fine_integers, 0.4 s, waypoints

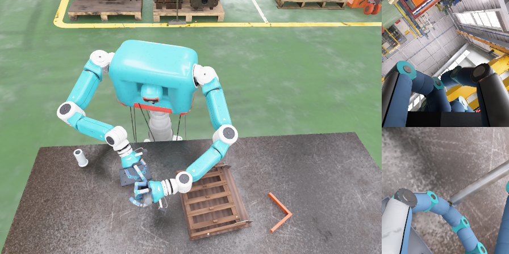R 538 68 117, 37 54 -76, 73 -68 -12, 0, tips 0 -4 112, 91 0 113, 0 4 112, -88 0 116. L 679 81 204, 50 -87 0, 85 49 -20, 0, tips 0 3 115, 6 0 78, 0 -11 78, -8 0 78. Base. Camera 1047 340 1105, -65 -8 -76, -18 98 4
53833,6766,11719,-24385,-9954,-8190,0,0,-419,11205,9088,0,11322,0,392,11208,-8769,0,11558,67853,8058,20385,6845,15124,-9668,0,0,273,11461,599,0,7820,0,-1054,7762,-768,0,7766,0,0,0

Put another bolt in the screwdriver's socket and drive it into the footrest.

53484,6632,11435,-24034,-10002,-8881,0,0,-208,11011,9363,0,11070,0,189,11007,-9287,0,11078,67837,8046,20471,6874,15192,-9650,305,0,280,11463,150,0,1868,100,-2154,1661,-2108,-100,1635,-8,2,1
